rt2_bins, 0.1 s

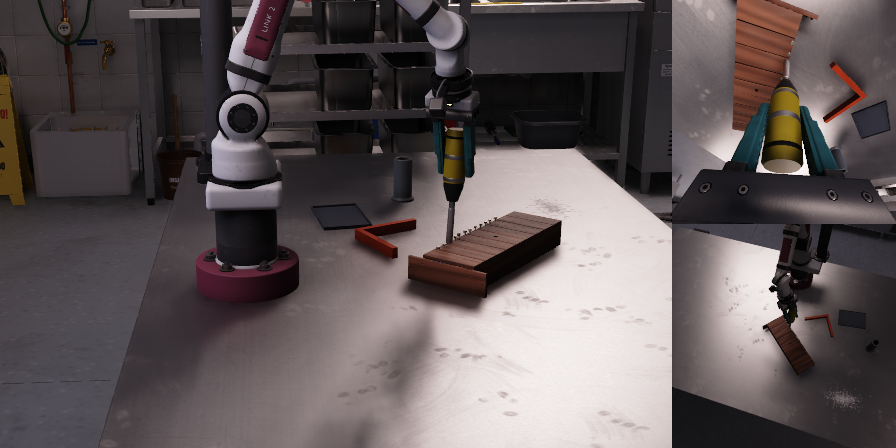R 355 60 177, 12 24 -96, -86 50 2, 37. Camera 49 -1636 621, 6 95 -30, 100 -6 -1

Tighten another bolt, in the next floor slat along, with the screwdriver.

0 132 133 127 119 137 128 168
